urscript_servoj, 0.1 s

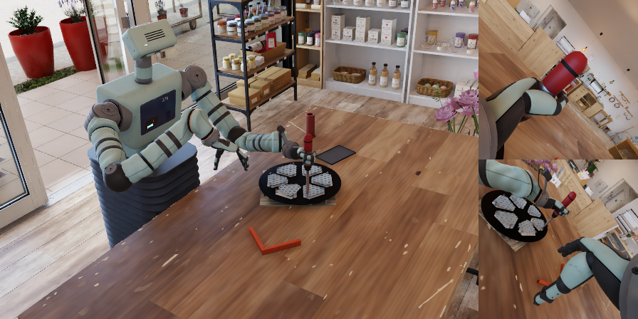R joints 71 49 -36 110 94 -101 60, 542 -100 217, 1 0 -100, 82 57 1, 81, tips 13 -11 103, 18 87 105, 3 89 105. L joints 48 11 -7 79 34 -27 93, 726 76 196, 50 -86 4, -86 -50 10, 0, tips 30 -54 86, 17 -31 58, 4 -31 56. Torso joints 184. Base. Camera 1442 -1170 1007, -55 68 -48, 80 60 -7
servoj([1.2437, 0.8622, -0.6254, 1.9226, 1.6432, -1.7615, 1.0543]) # right
rq_move(0) # right
set_thumb([0.013, -0.011, 0.103]) # right
set_index([0.018, 0.087, 0.105]) # right
set_middle([0.003, 0.089, 0.105]) # right
servoj([0.8331, 0.2006, -0.1143, 1.3759, 0.5985, -0.4635, 1.6254]) # left
rq_move(255) # left
set_thumb([0.030, -0.054, 0.086]) # left
set_index([0.017, -0.031, 0.058]) # left
set_middle([0.004, -0.031, 0.056]) # left
set_torso([0.184])
set_base([0.000, 0.000, 0.0000])

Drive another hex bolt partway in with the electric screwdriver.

servoj([1.2434, 0.8626, -0.6253, 1.9235, 1.6432, -1.7615, 1.0547]) # right
set_index([0.018, 0.089, 0.104]) # right
servoj([0.8322, 0.2008, -0.1134, 1.3753, 0.6003, -0.4723, 1.6284]) # left
set_thumb([0.028, -0.055, 0.085]) # left
set_index([0.018, -0.038, 0.048]) # left
set_middle([0.005, -0.039, 0.049]) # left
set_base([0.000, 0.000, -0.0001])
